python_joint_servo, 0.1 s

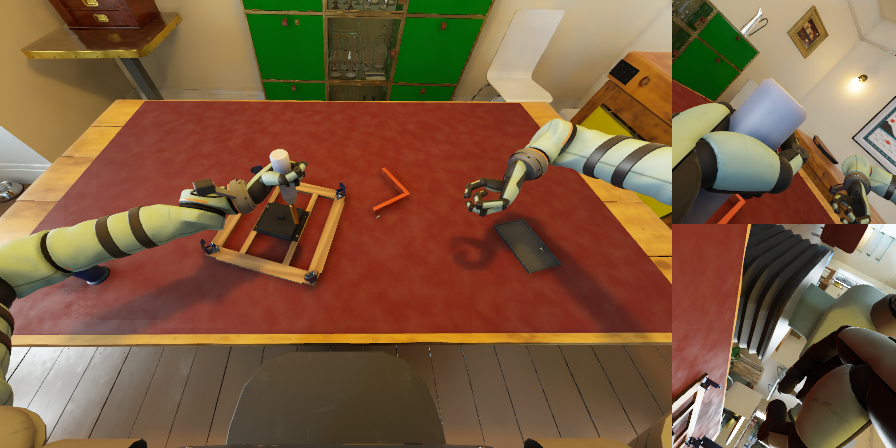R joints 77 74 -83 73 -58 123 -55, 471 -264 173, 13 91 -40, -99 12 -3, 2, tips 14 29 91, 15 50 92, 5 37 62. L joints 51 66 -56 118 40 15 110, 462 55 243, -24 -97 7, -97 23 -6, 0, tips 30 -55 85, 16 -29 61, 5 -28 60. Torso joints 194. Base. Head 0 46. Camera 168 9 540, 55 -1 -84, 0 -100 1
right.servo_j([1.350, 1.298, -1.456, 1.266, -1.020, 2.145, -0.961])
right.gripper.move(0.002)
right.move_thumb(0.014, 0.029, 0.091)
right.move_index(0.015, 0.050, 0.092)
right.move_middle(0.005, 0.037, 0.062)
left.servo_j([0.893, 1.145, -0.981, 2.066, 0.697, 0.255, 1.927])
left.gripper.move(0.000)
left.move_thumb(0.030, -0.055, 0.085)
left.move_index(0.016, -0.029, 0.061)
left.move_middle(0.005, -0.028, 0.060)
torso.move(0.194)
base.move(0.000, 0.000, 0.000)
head.move(-0.002, 0.802)

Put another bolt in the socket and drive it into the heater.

right.servo_j([1.347, 1.297, -1.458, 1.256, -1.026, 2.157, -0.976])
right.move_thumb(0.015, 0.030, 0.091)
right.move_index(0.015, 0.049, 0.092)
left.servo_j([0.898, 1.138, -0.980, 2.067, 0.702, 0.238, 1.928])
left.move_thumb(0.028, -0.061, 0.082)
left.move_index(0.018, -0.037, 0.045)
left.move_middle(0.005, -0.038, 0.048)
base.move(0.004, -0.033, 0.000)
head.move(-0.004, 0.802)
